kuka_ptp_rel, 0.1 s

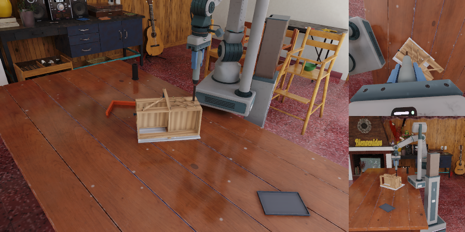R joints -124 7 -41 110 5 65 89, 93 404 332, 0 0 -100, 15 99 0, 35. Torso joints 505. Base. Camera -252 1337 679, 36 -77 -52, -89 -45 4

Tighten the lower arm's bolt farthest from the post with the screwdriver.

PTP_REL {A1 -0.01, A2 -0.07, A3 0.02, A4 -0.10, A5 -0.06, A6 0.15, A7 0.05}
GRIP(0.1)
